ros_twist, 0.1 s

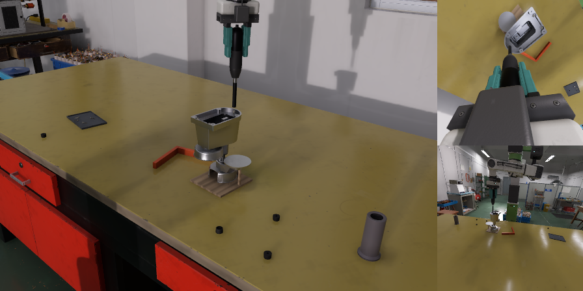R 684 -126 1114, 0 0 -100, -82 57 0, 33. Base. Camera -126 -796 1346, 67 60 -43, 67 -74 2

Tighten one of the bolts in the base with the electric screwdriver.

twist: {linear: {x: 0.000, y: 0.000, z: 0.000}, angular: {x: 0.00, y: 0.00, z: 0.00}}
gripper: {position: 0.000}
cmd_vel: {linear: {x: 0.000, y: 0.000}, angular: {z: 0.00}}
